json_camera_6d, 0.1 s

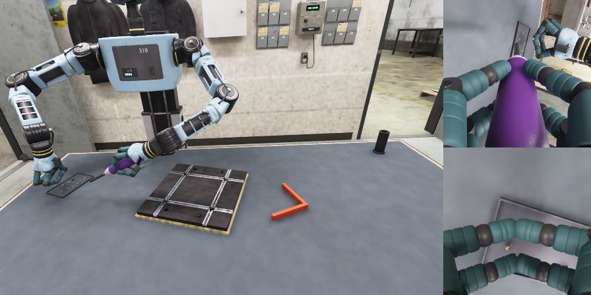R -659 144 914, -7 88 46, 4 -46 89, 0, tips 19 -6 108, 19 5 107, -19 5 108, -19 -5 108. L -359 65 820, -86 40 32, -51 -74 -44, 10, tips 20 13 129, 19 -13 129, -19 -10 129, -19 11 129. Base. Camera 548, -5 -89 -46
{"right": {"position": [-0.659, 0.144, 0.914], "rotation": [-0.997, -0.079, 0.003, 0.039, -0.463, 0.886], "gripper": 0.000, "thumb": [0.019, -0.006, 0.108], "index": [0.019, 0.005, 0.107], "middle": [-0.019, 0.005, 0.108], "ring": [-0.019, -0.005, 0.108]}, "left": {"position": [-0.359, 0.065, 0.820], "rotation": [-0.059, 0.545, -0.836, -0.511, -0.736, -0.444], "gripper": 0.010, "thumb": [0.020, 0.013, 0.129], "index": [0.019, -0.013, 0.129], "middle": [-0.019, -0.010, 0.129], "ring": [-0.019, 0.011, 0.129]}, "base": [0.000, 0.000, 0.000]}

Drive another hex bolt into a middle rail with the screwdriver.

{"right": {"position": [-0.660, 0.143, 0.915], "rotation": [-0.992, -0.116, 0.057, 0.105, -0.462, 0.880], "gripper": 0.000, "thumb": [0.019, 0.000, 0.104], "index": [0.019, -0.003, 0.100], "middle": [-0.019, -0.005, 0.100], "ring": [-0.019, 0.005, 0.101]}, "left": {"position": [-0.415, 0.080, 0.849], "rotation": [-0.001, 0.675, -0.738, -0.392, -0.679, -0.621], "gripper": 0.000, "thumb": [0.019, 0.001, 0.124], "index": [0.020, 0.006, 0.120], "middle": [-0.019, 0.007, 0.120], "ring": [-0.019, -0.006, 0.120]}, "base": [0.000, 0.000, 0.000]}
